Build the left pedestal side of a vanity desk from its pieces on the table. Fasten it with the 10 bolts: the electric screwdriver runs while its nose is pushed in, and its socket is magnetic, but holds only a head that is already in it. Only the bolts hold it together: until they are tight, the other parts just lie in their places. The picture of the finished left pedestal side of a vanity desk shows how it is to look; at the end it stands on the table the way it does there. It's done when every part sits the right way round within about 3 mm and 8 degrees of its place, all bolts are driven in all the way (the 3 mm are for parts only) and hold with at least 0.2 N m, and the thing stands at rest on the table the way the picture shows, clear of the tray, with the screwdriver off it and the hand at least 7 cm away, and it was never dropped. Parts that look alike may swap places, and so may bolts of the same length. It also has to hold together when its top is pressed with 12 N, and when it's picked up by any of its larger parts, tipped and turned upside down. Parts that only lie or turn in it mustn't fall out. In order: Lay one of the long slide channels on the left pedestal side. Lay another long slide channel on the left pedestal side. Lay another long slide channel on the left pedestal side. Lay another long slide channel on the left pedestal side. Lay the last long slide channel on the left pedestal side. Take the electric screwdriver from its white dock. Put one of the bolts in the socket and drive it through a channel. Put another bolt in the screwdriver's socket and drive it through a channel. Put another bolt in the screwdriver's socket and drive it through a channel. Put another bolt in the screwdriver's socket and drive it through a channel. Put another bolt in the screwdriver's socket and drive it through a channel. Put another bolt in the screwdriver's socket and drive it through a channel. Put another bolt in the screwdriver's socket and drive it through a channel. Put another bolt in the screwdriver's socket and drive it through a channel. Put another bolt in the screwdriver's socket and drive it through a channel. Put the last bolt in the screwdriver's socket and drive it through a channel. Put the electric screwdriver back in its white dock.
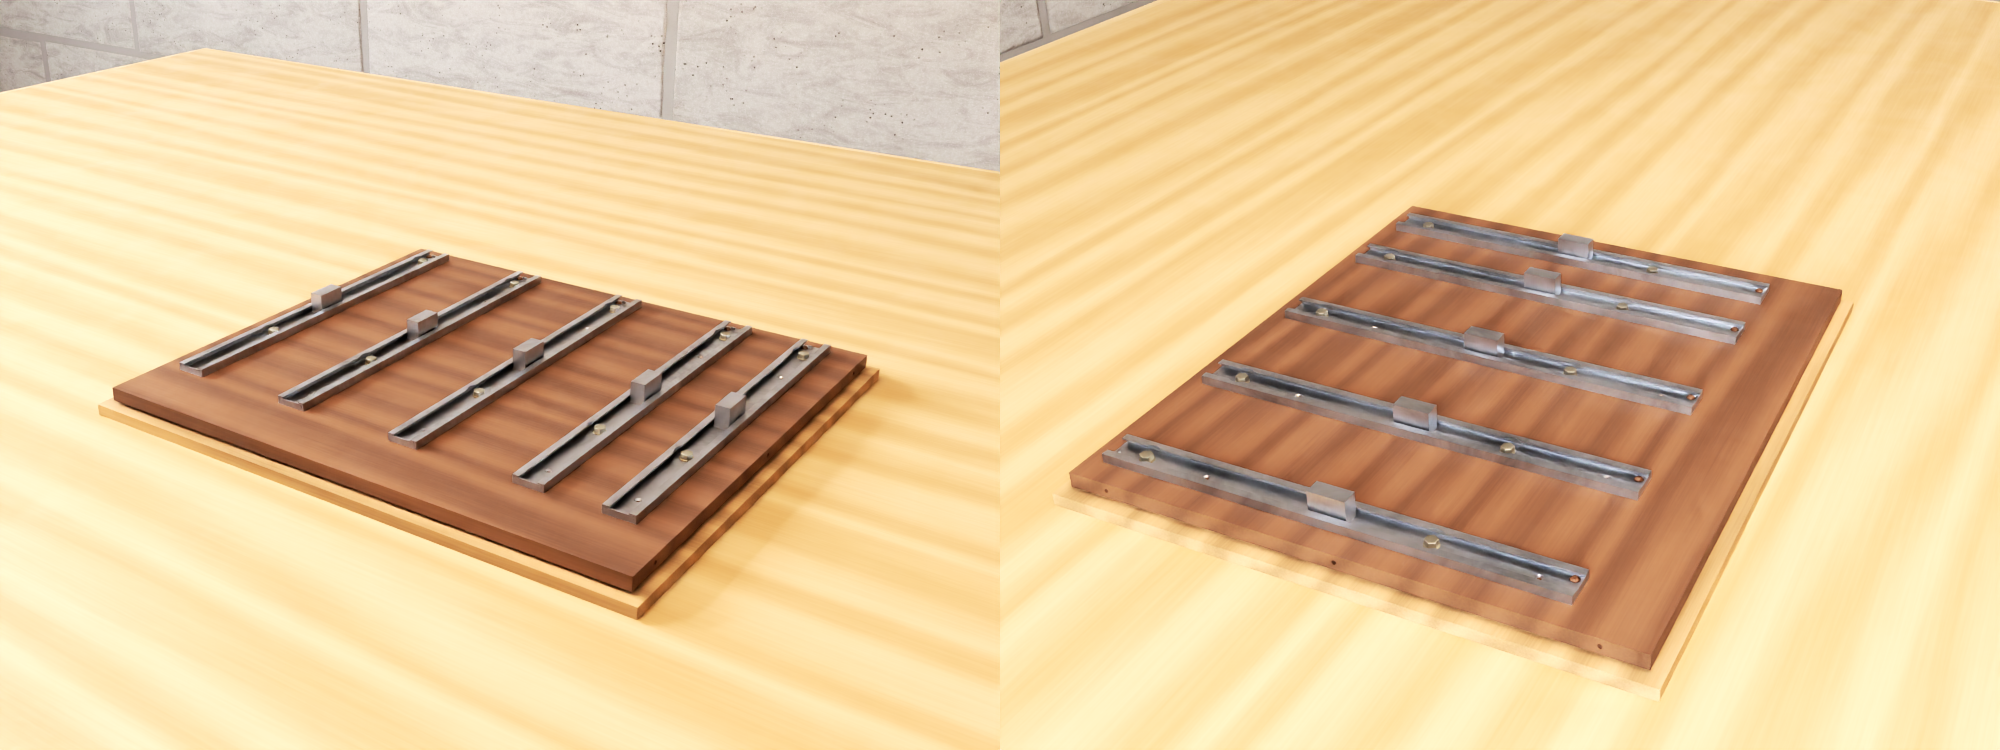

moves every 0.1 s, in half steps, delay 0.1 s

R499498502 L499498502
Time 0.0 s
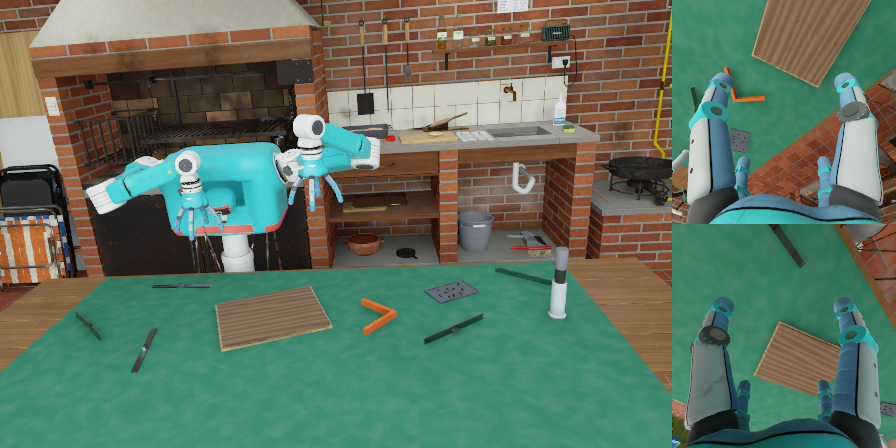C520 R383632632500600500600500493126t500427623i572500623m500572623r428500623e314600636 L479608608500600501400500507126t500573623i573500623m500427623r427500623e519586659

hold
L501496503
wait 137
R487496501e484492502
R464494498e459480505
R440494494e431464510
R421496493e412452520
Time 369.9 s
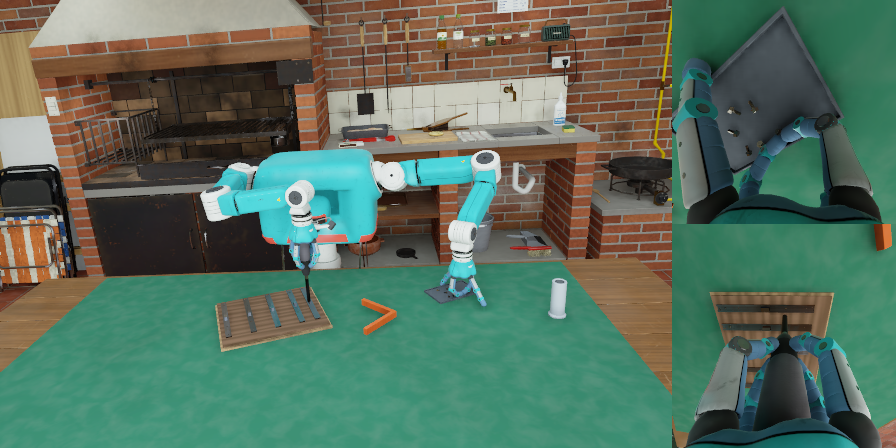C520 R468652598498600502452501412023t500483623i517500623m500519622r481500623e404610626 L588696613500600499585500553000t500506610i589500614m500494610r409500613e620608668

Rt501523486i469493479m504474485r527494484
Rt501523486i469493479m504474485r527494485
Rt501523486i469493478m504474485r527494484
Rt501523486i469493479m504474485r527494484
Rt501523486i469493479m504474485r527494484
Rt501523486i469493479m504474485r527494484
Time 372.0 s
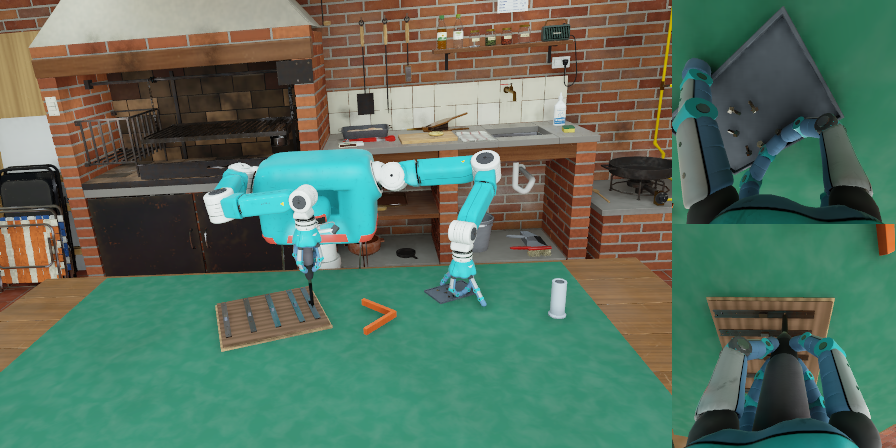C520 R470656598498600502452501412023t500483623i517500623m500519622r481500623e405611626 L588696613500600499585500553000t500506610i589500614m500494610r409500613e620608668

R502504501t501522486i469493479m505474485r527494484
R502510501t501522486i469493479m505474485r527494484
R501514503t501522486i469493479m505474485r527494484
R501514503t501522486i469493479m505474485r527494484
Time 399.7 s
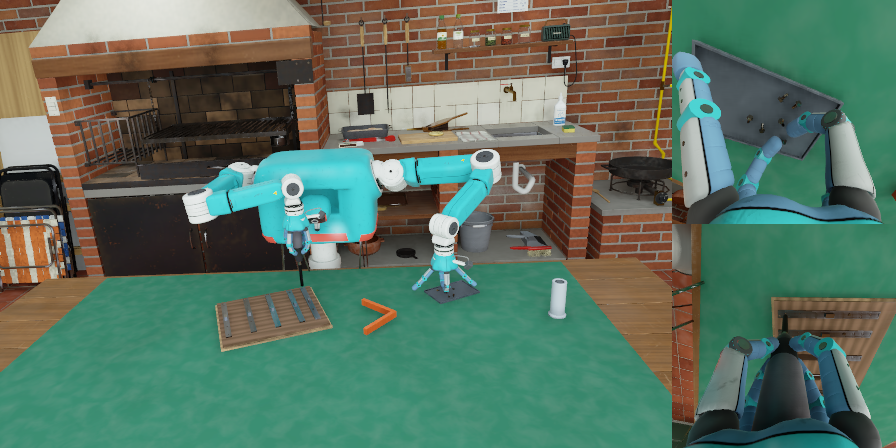C520 R460656633499600502452501412023t500483623i517500623m500519622r481500623e389611628 L574691616500600501500501400012t500513611i595500610m500487611r405500610e618606664

Rt501522487i469495479m506472483r527496484
Rt501522487i469495479m506472483r527496484
Rt501522487i469495479m506472483r527496484
Rt501522487i469495479m506472483r527496484
R500498500t501522487i469495479m506472483r527496484
R500502500t501522487i469495479m506472483r527496484
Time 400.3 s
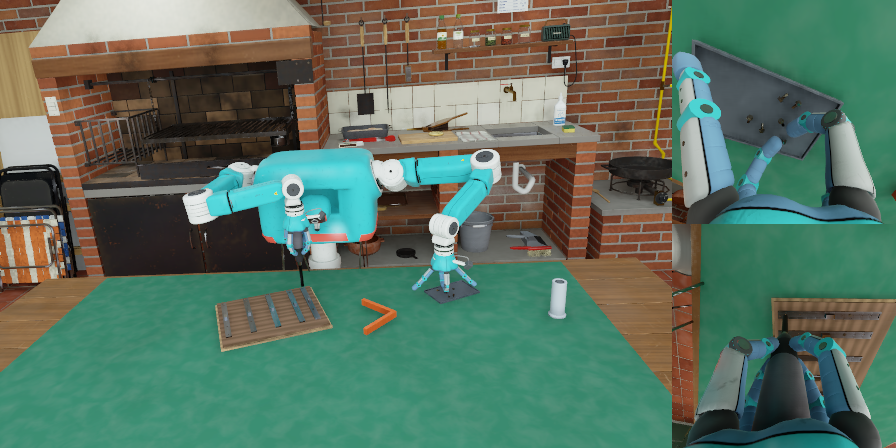C520 R460656633499600502452501412023t500483623i517500623m500519622r481500623e389612628 L574691616500600501500501400012t500513611i595500610m500487611r405500610e618606664

R500506500t501522487i469495479m506472483r527496484
R500512500t501522487i469495479m507472483r527496484
R501514503t501522487i469495479m507472483r527496484
R500512504t501521487i470495480m507472483r527496484
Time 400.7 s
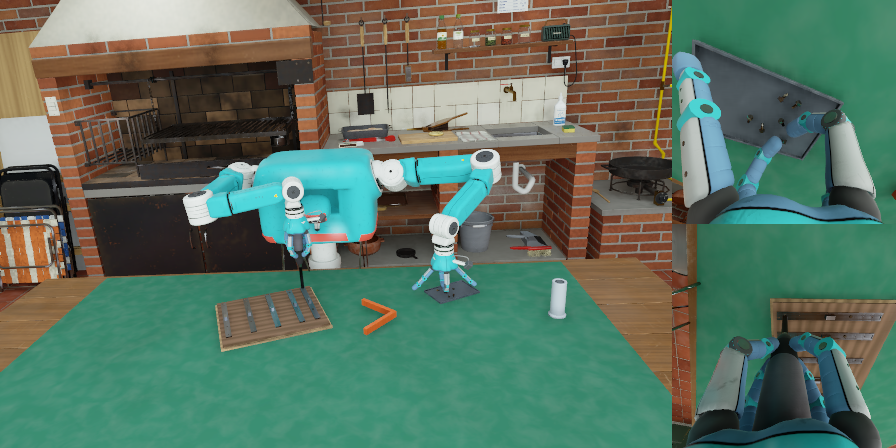C520 R460658632499600502452501412023t500483623i517500623m500519622r481500623e389613628 L574691616500600501500501400012t500513611i595500610m500487611r405500610e618606664

R498506504t501521487i470495480m507473483r527496484
R499500502t501521487i470495480m507473483r527496484
Rt501521487i469495480m507473483r527496484
R498504504t501521487i469495480m507473483r527496484
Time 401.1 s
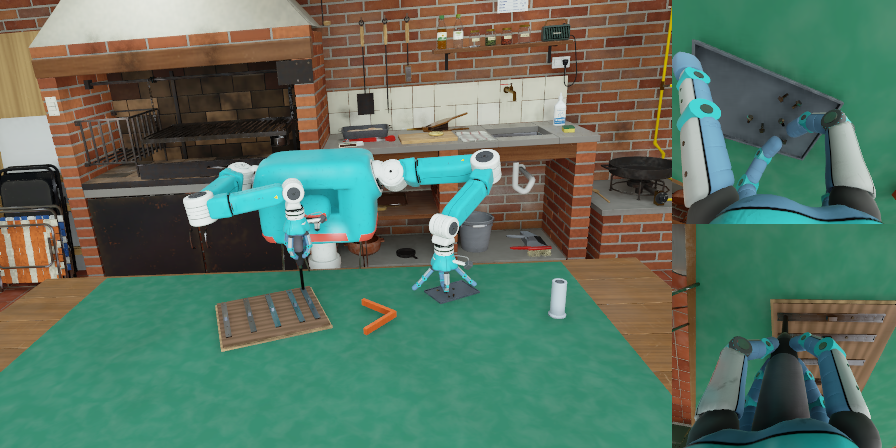C520 R460659633499600502452501412023t500483623i517500623m500519622r481500623e389613628 L574691616500600501500501400012t500513611i595500610m500487611r405500610e618606664

Rt502521487i470495480m507473483r527496484
R499504502t502521487i470495480m507473483r527496484
R500504500t502521487i470495480m507473483r527496484
Rt502521487i470495480m507473483r526496484
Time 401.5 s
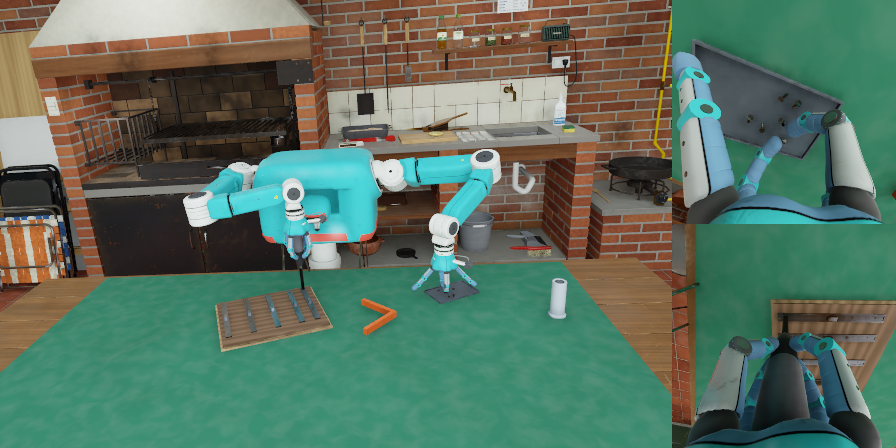C520 R460659633499600502452501412023t500483623i517500623m500519622r481500623e389614628 L574691616500600501500501400012t500513611i595500610m500487611r405500610e618606664

Rt502521487i470495480m507473483r526496484
Rt502521487i470495480m507473483r526496484
Rt502521487i470495480m507473483r526496484
Rt502521487i470495480m507473483r526496484
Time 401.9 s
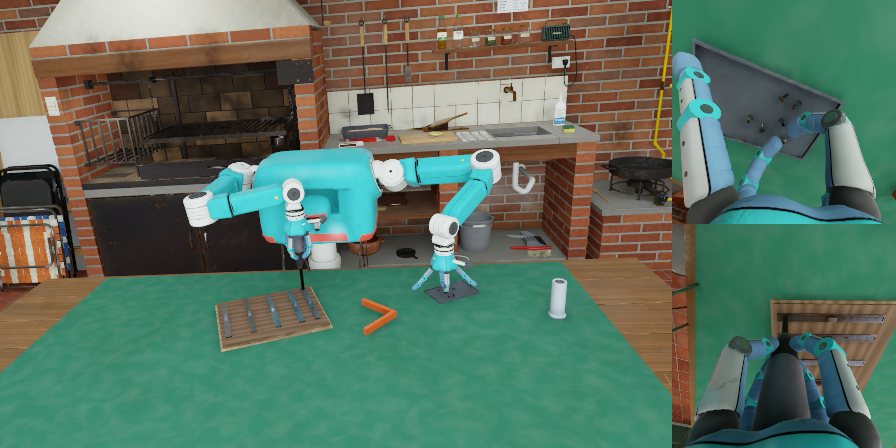C520 R460660633499600502452501412023t500483623i517500623m500519622r481500623e389614628 L574691616500600501500501400012t500513611i595500610m500487611r405500610e618606664

R499504502t502521487i470495480m507473483r526496484
R499506502t502521487i470495480m507473483r526496484
Rt502521487i470495480m507473483r526496484
Rt502521487i470495480m507473483r526496484
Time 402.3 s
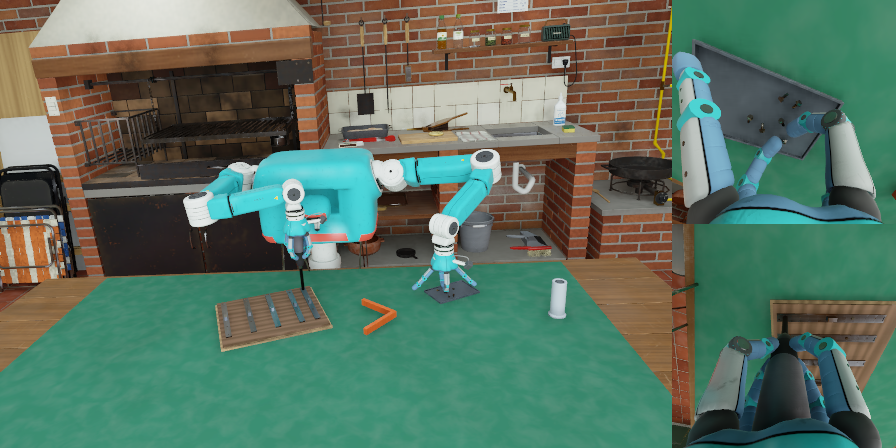C520 R460660633499600501452501412023t500483623i517500623m500519622r481500623e389614628 L574691616500600501500501400012t500513611i595500610m500487611r405500610e618606664

Rt502521487i470495480m507473483r526496484
R498506504t502521487i470495480m507473483r526496484
Rt502521487i470495480m507473483r526496484
Rt502521487i470495480m507473483r526496484 L499500502
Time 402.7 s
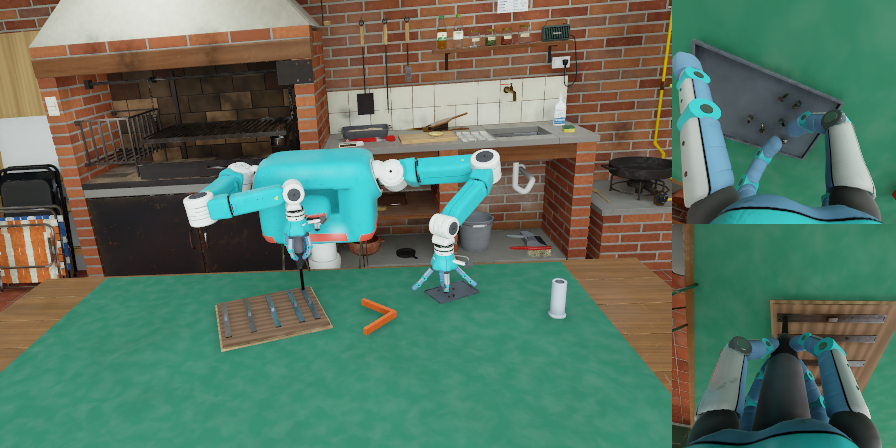C520 R460660633499600501452501412023t500483623i517500623m500519622r481500623e389614628 L574691616500600501500501400012t500513611i595500610m500487611r405500610e618606664

Rt502521487i470495480m507473483r526496484 L499504502
R499506502t502521487i470495480m507473483r526496484 L501506503
Rt502521487i470495480m507473483r526496484 L502506501
Rt502521487i470495480m507473483r526496484 L500506500
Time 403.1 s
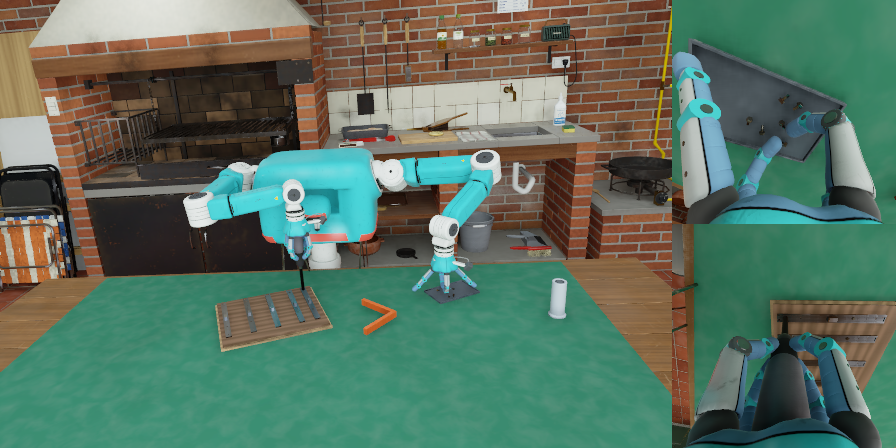C520 R460660633500600501452501412023t500483623i517500623m500519622r481500623e389614628 L575693617500600501500501400012t500513611i595500610m500487611r405500610e618607664

Rt502521487i470495480m507473483r526496484 L500508500
R497506501t502521487i470495480m507473483r526496484 L500508500
Rt502521487i470495480m507473483r526496484 L500506500
Rt502521488i470495481m507473484r526496485 L500506500
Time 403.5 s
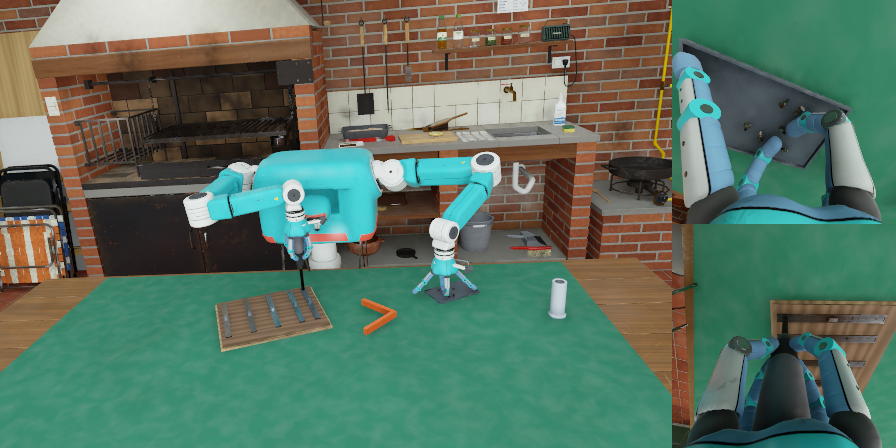C520 R460660633500600501452501412023t500483623i517500623m500519622r481500623e389614628 L575695616500600501500501400012t500513611i595500610m500487611r405500610e618608664

Rt502521488i470495481m507473484r526496485 L502504501
R499506502t502521488i470495481m507473484r526496485 L500498500
Rt502521487i470495480m507473483r526496484
Rt502522487i470495480m507473483r526496484
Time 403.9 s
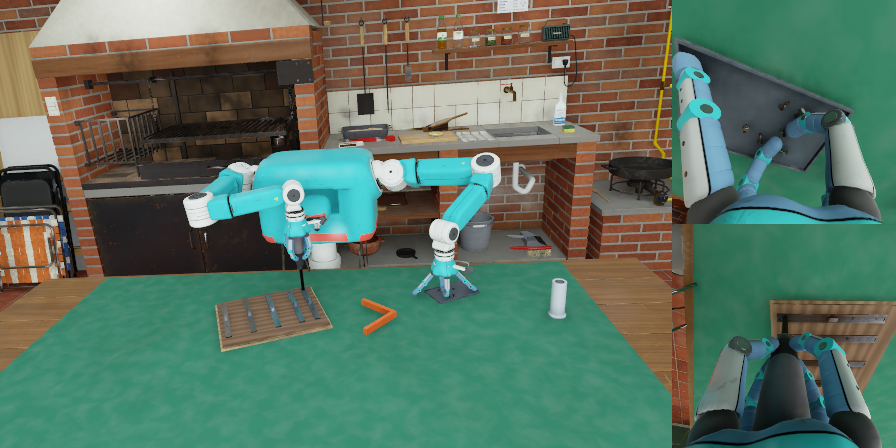C520 R460661633500600501452501412023t500483623i517500623m500519622r481500623e389614628 L575696616500600501500501400011t500512611i595500610m500488611r405500610e618609664

Rt502522488i470495481m507473484r526496485 Lt500501501
Rt502522488i470495481m507473484r526496485
Rt502522487i470495481m507473484r526496485
Rt502522487i470495481m507473484r526496485
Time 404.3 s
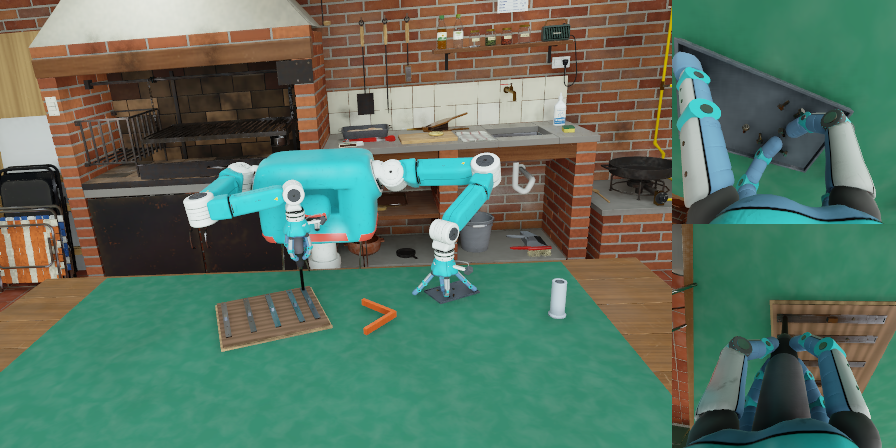C520 R460661633500600501452501412023t500483623i517500623m500519622r481500623e389614628 L575696616500600501500501400011t500512611i595500610m500488611r405500610e618609663

Rt502522487i470495481m507473484r526496485
Rt502522487i470495481m507473484r526496485 L501498503m500499501
Rt502522487i470495481m507473484r526496485 Lt500501501
R498506504t502522487i470495481m507473484r526496485 L502498501t500496501i501500499m500504501r498500498
